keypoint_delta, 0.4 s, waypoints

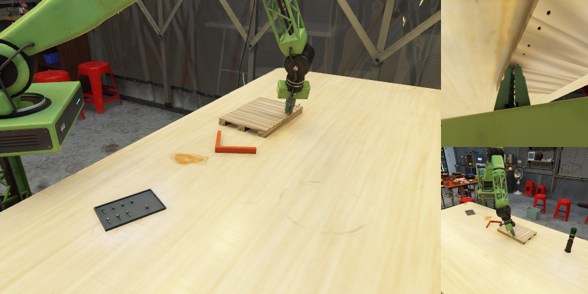R 266 474 1226, 0 93 37, -100 -1 2, 5. Base. Camera 506, 0 45 89, 100 0 0

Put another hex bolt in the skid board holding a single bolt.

R501502500494500500504500500 B500500500
